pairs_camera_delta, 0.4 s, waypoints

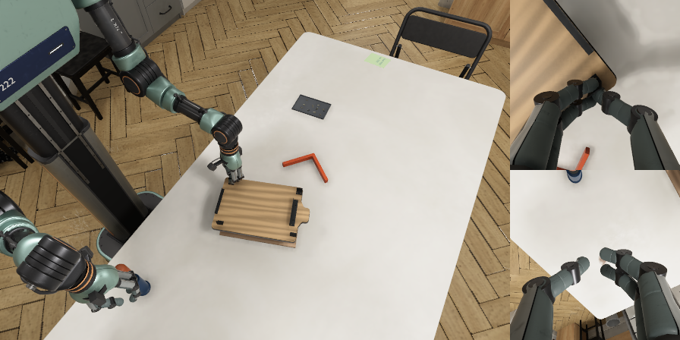R -291 283 747, 21 55 81, 83 -54 15, 12, tips 0 -15 146, 12 14 146, -12 14 147. L -78 27 1172, 2 62 78, -58 -63 52, 0, tips 0 5 145, 12 -4 146, -12 -5 146. Base. Camera 1088, -5 -56 -83

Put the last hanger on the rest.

R: position x=+0 y=+0 z=+0 grip=+1 thumb thumb_x=+0 thumb_y=+0 thumb_z=+0 index index_x=+0 index_y=+0 index_z=+0 middle middle_x=+0 middle_y=+1 middle_z=+0 | L: position x=+0 y=+0 z=+0 grip=+11 thumb thumb_x=+0 thumb_y=+11 thumb_z=+1 index index_x=+0 index_y=-10 index_z=+1 middle middle_x=+0 middle_y=-9 middle_z=+1 | base forward=+0 left=+0 turn_left=+0.0
